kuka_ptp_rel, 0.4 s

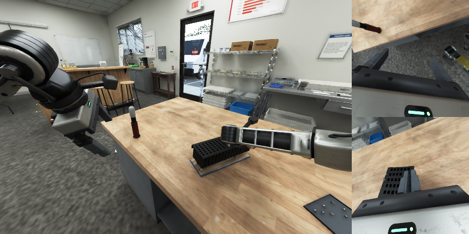R joints 92 17 -113 73 -144 86 111, 652 -206 137, 66 -59 -46, -67 -75 0, 6. L joints 99 77 -62 135 -83 101 -2, 347 281 289, 42 0 -91, -78 -51 -36, 108. Torso joints 337. Base. Camera 129 22 480, 87 22 -45, 24 -97 0

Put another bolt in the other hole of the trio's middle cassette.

R: PTP_REL {A1 -0.12, A2 -0.18, A3 -0.24, A4 -0.23, A5 -0.32, A6 -0.21, A7 -0.14}
R: GRIP(0.0)
